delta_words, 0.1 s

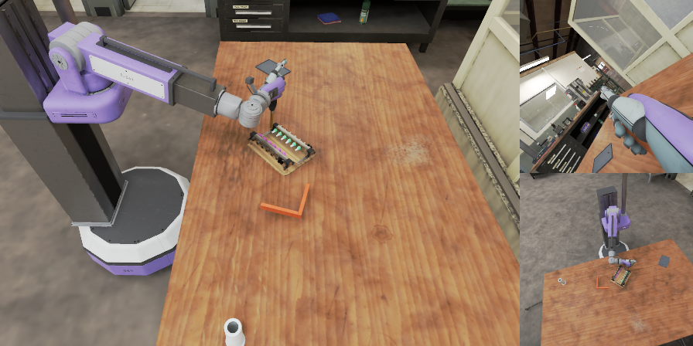R 29 662 1054, -23 4 97, 97 -3 23, 0, tips 64 95 80, 22 30 63, 5 28 64, -11 29 68, -28 37 72. Base. Camera 1655, 0 75 66, 100 0 0

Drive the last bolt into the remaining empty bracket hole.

R right 1 up 22 away 7 tipaway 0t499501500i500502497m500502492r499501494l500499497 B500500500
